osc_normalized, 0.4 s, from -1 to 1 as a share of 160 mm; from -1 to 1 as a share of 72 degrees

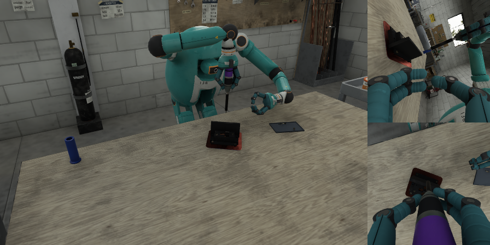R 477 -99 258, -3 4 -100, 21 98 3, 20, tips 0 -20 145, 12 16 146, -12 20 145. L 455 74 114, 1 -100 0, -41 0 91, 7, tips 0 13 129, 12 -11 131, -12 -11 131. Base. Camera 1411 -722 664, -81 35 -47, 41 91 -3

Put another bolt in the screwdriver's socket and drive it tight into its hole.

[0.133, -0.326, -0.282, 0.000, 0.000, 0.000, 0.91, 0.000, 0.000, 0.000, 0.000, 0.000, 0.000, 0.000, 0.000, 0.000, 0.179, 0.155, -0.040, 0.155, 0.397, 0.088, 0.89, 0.000, 0.000, 0.000, 0.000, 0.000, 0.000, 0.000, 0.000, 0.000, 0.000, 0.000, 0.000]
